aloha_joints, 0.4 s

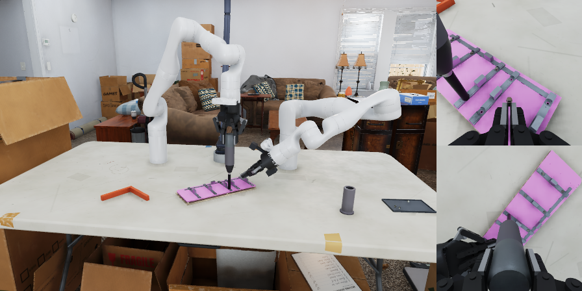R joints 57 34 13 75 -7 72 -59, 403 75 229, 0 0 -100, -26 -97 0, 37. L joints -50 81 -72 122 41 35 68, 351 139 64, -21 -76 -62, -97 26 1, 2. Camera 1583 190 542, -95 -13 -28, -13 99 0
[-0.875, 1.419, -1.255, 2.132, 0.715, 0.609, 1.186, 0.02, 0.991, 0.588, 0.223, 1.311, -0.130, 1.260, -1.028, 0.43]

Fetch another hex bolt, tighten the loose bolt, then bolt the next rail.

[-0.833, 1.447, -1.185, 2.145, 0.769, 0.524, 1.176, 0.00, 0.992, 0.590, 0.222, 1.320, -0.131, 1.248, -1.027, 0.00]
